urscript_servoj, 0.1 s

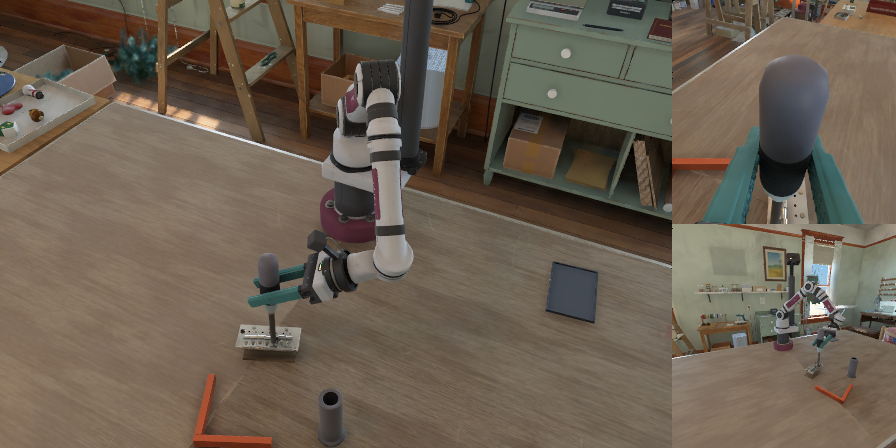R joints -33 43 98 -94 94 -66, 438 23 950, 32 -85 -41, -94 -34 -2, 34. Camera 989 458 1718, -66 -34 -67, -45 89 -1
servoj([-0.5674, 0.7561, 1.7029, -1.6335, 1.6406, -1.1585])
rq_move(147)

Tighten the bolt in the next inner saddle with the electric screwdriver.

servoj([-0.5621, 0.7589, 1.7046, -1.6134, 1.6177, -1.1554])
rq_move(254)
